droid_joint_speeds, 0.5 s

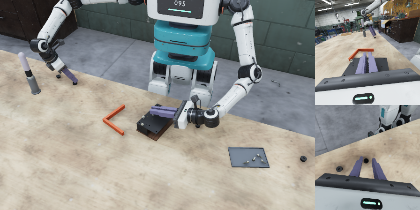R joints 64 79 -86 75 -76 90 -150, 309 -516 42, -34 25 -90, 60 80 0, 36. L joints 32 23 -43 70 -62 69 -93, 459 -26 83, -11 -97 -20, -99 11 0, 8. Torso joints 358. Base. Camera 1271 244 918, -70 -22 -68, -29 96 -1

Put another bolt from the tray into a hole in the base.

[0.00, 0.00, 0.00, 0.00, 0.00, 0.00, 0.00, 0.72, 0.00, -0.01, 0.00, -0.01, 0.00, 0.00, -0.02, 0.94, 0.000, 0.000, 0.000, 0.000]
